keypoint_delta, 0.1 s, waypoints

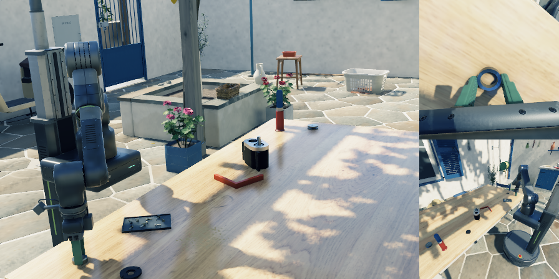R -381 662 1170, 0 100 0, -12 0 99, 40. Base. Camera 1441, -1 29 96, 100 5 0

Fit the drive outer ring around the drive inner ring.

R500487501500500509503500490 B500500500
